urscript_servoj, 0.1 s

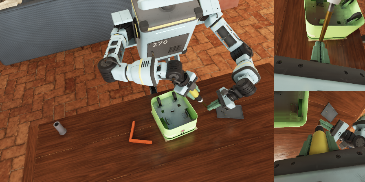R joints 116 27 -85 94 100 -67 36, 526 -6 1046, 9 49 -87, -52 77 38, 36. L joints 73 27 -45 79 93 -82 116, 542 86 905, -13 -72 -68, -99 17 0, 2. Torso joints 439. Base. Camera 1095 -323 1862, -64 5 -77, 23 97 -13
servoj([2.0171, 0.4722, -1.4780, 1.6432, 1.7378, -1.1777, 0.6324]) # right
rq_move(172) # right
servoj([1.2792, 0.4752, -0.7924, 1.3873, 1.6291, -1.4347, 2.0239]) # left
rq_move(251) # left
set_torso([0.439])
set_base([0.000, 0.000, 0.0000])

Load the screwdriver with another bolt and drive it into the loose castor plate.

servoj([2.0136, 0.4710, -1.4807, 1.6461, 1.7315, -1.1703, 0.6359]) # right
rq_move(196) # right
servoj([1.2731, 0.4750, -0.7882, 1.3830, 1.6351, -1.4308, 2.0107]) # left
rq_move(255) # left
